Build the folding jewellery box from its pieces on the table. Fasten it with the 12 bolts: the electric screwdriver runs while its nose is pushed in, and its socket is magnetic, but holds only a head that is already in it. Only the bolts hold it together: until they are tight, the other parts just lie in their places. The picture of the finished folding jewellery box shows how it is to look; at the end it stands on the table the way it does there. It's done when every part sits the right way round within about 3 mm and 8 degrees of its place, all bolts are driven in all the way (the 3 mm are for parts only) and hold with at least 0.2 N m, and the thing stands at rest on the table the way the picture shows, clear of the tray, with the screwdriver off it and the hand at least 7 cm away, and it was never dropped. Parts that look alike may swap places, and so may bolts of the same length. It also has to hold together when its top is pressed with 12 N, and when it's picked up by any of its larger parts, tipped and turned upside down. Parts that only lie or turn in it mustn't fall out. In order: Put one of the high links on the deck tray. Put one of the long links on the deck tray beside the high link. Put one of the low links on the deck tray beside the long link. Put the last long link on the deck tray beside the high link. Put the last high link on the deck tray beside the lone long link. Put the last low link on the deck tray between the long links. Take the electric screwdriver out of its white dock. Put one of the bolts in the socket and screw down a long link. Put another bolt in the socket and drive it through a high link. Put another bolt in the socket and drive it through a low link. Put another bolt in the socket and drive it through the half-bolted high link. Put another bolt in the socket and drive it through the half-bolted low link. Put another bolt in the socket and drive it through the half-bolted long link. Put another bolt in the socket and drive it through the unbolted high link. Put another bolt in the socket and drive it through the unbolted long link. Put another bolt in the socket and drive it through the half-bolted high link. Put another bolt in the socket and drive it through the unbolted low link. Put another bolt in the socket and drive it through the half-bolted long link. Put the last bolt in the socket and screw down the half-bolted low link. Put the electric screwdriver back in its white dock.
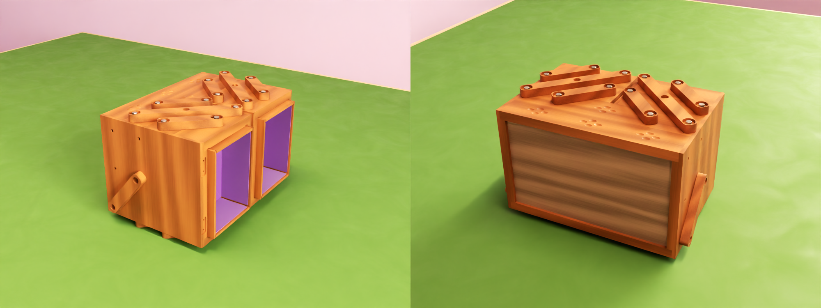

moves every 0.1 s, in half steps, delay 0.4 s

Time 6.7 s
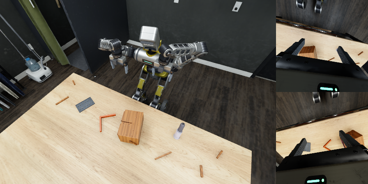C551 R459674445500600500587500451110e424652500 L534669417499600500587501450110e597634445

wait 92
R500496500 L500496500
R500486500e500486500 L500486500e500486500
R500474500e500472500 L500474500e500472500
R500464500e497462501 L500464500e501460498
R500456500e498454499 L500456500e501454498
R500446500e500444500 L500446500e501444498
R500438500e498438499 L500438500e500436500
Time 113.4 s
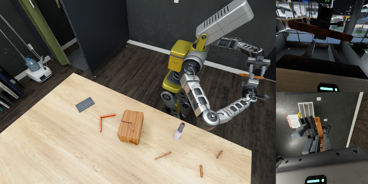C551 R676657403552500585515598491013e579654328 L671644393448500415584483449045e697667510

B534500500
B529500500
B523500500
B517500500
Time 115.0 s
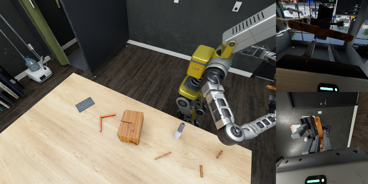C551 R699657373563500577514598489013e598653309 L692644365437499422576483438045e734668478

R486500489500506500500 L483500490500506500500 B500500431
R486500492 L486500492500504500500 B500500427
R488500493501502498500 L487500494500504500500 B500500424
R489500496501504498500 L490500497 B500500422
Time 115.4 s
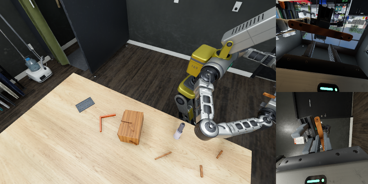C551 R683657357579500562511598486013e572653315 L675644351422500438561482423045e738668453

R490500497500504500500 L490500497500502500500 B500500420
R495498497 L492500498 B500500418
R496498500 L496500500502502501500 B500500418
R497500501 L497500501 B500500419
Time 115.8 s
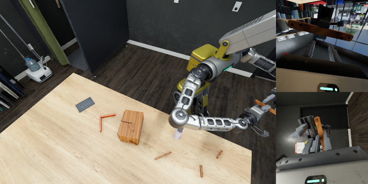C551 R661657344592499540508598484013e543653331 L651644339408500461539482410045e737668423

L500500500500500500500 B500500420
R503500499 L502500501 B500500422
R504500500 L504498500500498500500 B500500425
R507500500 L507498500 B500500428
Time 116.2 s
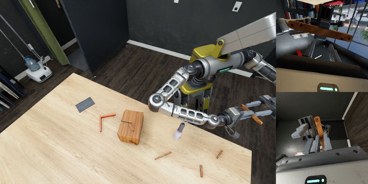C551 R635657336599500514503598483013e518653355 L625644334401500486514483402045e729668393

R510500499500498500500 L510500499500498500500 B500500432
R513500498500496500500 L513500498500496500500 B500500437
R514500499500496500500 L515500495500494500500 B500500443
R515500498500496500500 L515500495 B500500448
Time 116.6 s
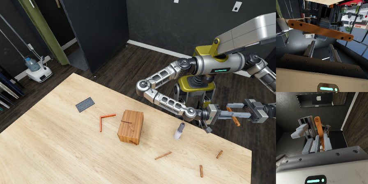C551 R612657335600500491499598482013e501653381 L601644336400500509491483402045e716668368

R516500496500494500500 L518500494500496500500 B500500455
R518500494500494500500 L519500493500494500500 B500500462
R520500494500494500500 L521502492500494500500 B500500469
R522500495500494500500 L521500492500494500500 B500500476
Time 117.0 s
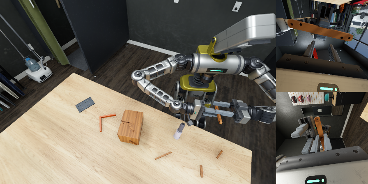C551 R596657338597500474496598483013e494653403 L585644340403500525476483405045e704668352

R523500493500494500500 L521500492500494500500 B500500484
R523500493500494500500 L522500490500494500500 B500500492
R523500493500494500500 L522500490500492500500
R520500494500494500500 L520498491500494500500
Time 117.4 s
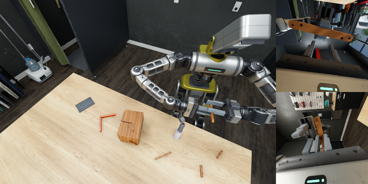C551 R589657340595500468495598483013e493654414 L579644343405500532469483407045e697668344

R514500497 L513500494500496500500
R505500499500498500500
hold
L500500500
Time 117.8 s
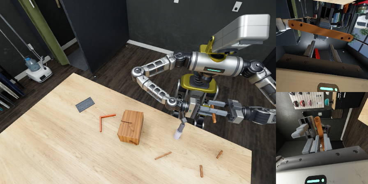C551 R592657339596499471495598483013e494654412 L582644342404500528472483406045e700667343

hold
hold
hold
hold
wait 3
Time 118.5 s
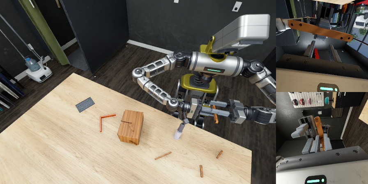C551 R593657339596499472496598483013e495655410 L583644341404500527473483405045e702667344

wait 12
R495500501 L505500499
R482500506 L518500494
R463500511502500501500 L537502489498500499500
R441502516504500500500 L558506481497500498500
R425508516514500504500 L569520474486502496504
R418516511533500511500 L570544465470506491500
R417522506547504515500 L564562459457510486500
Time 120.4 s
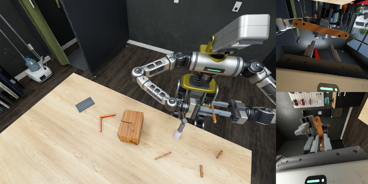C551 R591657340596500472496598483013e494654411 L586644340404500527473483405045e703667345

R417526502556508515500 L555568459451512484500
R417528499560510517500 L550572460448516482500
R418528497559512519500 L546576462448518482500
R419528498559516519500 L543576463449522483503
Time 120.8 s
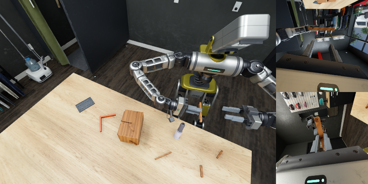C551 R574660342596510472490600501013e491651422 L601651334405510529469469410049e712667351

R422528497559520519500 L542576462451524484500
R422530497556524520500e502472497 L540578461451526484500
R421532495553526520500 L539580463452528483500
R421530495550528521500 L540582465454532484504
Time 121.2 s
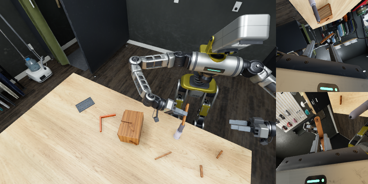C551 R556666342590534474480588544013e490644427 L612667326411533532454443432049e715667352

R425530497550532521500 L539584467455534485500
R425532497548536522500 L537582469458536484500
R425534497545538522500 L535580470461538483500
R423534496542540523500 L534580467463540484500
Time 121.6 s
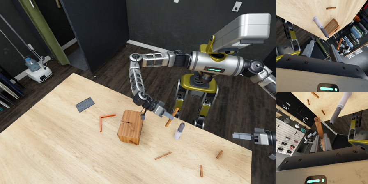C551 R538672341579557477480558579013e490639426 L621684318424556533435431468056e712667351

R424536494540542522500e510476476 L534582467464542483500
R423536496539544524500 L533584469466544482500
R420536496536546526500 L530586469469546481500
R420536496531546526500 L528586470473546483500
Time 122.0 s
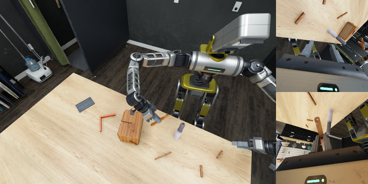C551 R521679340562577481499525597013e491635423 L629702311441574532424435509056e708668349

R423536496528548526500e508502475 L526584472477544484500
R425540497526550530500 L522578478482536487500
R427542498522550530500e508510475 L515568486489522491500
R427544498517550529500 L509554494493510496500
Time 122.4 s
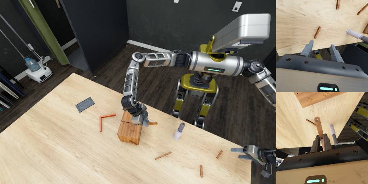C551 R504687339541591488530499595013e493631418 L636721304462588529427452549056e701670346

R427550498516548528500e508522472 L502536497
R438554498512540523500 L498520499
R455558496507526516500 L497510501
R474552493502512508500 L500504500
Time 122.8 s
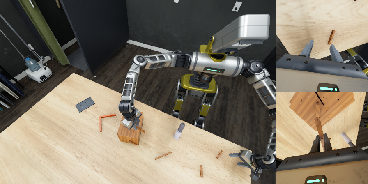C551 R487696339517598494564493576013e495632412 L640738300476593526437464569056e694674344

R490538497
R498522499499500502500
R500508500
hold
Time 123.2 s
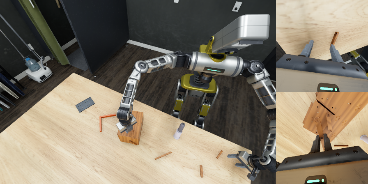C551 R475708338501600500582499557013e497637405 L640742300476594526437465570056e693676344

hold
hold
hold
hold
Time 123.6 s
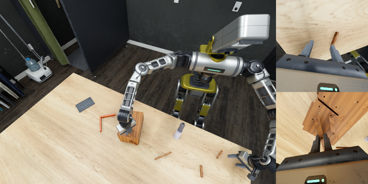C551 R474712337500600499583500556013e498639404 L640742300476594526437465570056e693676344

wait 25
R501502503
R499502509
R496502519
R493504531501502498500
R495504532
R494504525
R496502514502500501500
hold
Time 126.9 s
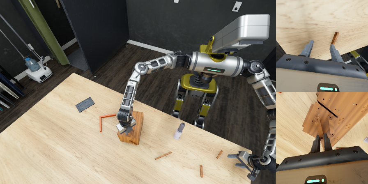C551 R474713339500600499583500556013e497639406 L640742300476594526437465570056e693676344

hold
hold
hold
hold
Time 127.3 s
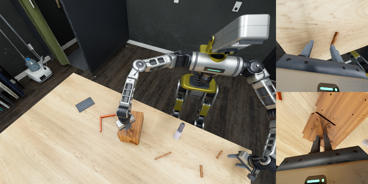C551 R473713345501600500583500556013e494639411 L640742300476594526437465570056e693676344

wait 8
R500502500
R500508500
R499514502498500499500
R497514501
R498512499
R501508498
R500508500
